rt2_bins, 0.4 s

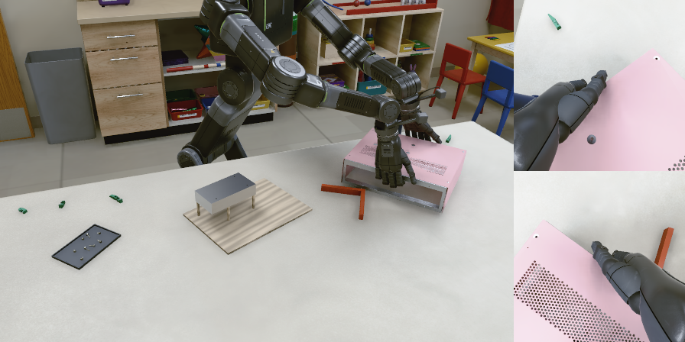R 582 -107 81, 23 67 -71, 17 -74 -65, 0, tips 63 97 79, 22 75 101, 5 73 104, -13 68 99, -32 64 86. L 587 46 73, 21 -50 -84, -21 -86 46, 0, tips 63 -96 79, 23 -75 101, 5 -73 104, -12 -68 99, -31 -63 87. Base. Camera 807 -1340 792, -44 73 -52, 86 51 0

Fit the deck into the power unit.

0 128 128 126 128 128 128 255 128 128 128 128 128 128 128 128 128 128 128 128 128 128 128 128 128 127 128 128 128 255 128 128 128 128 128 128 128 128 128 128 128 128 128 128 128 128 128 128
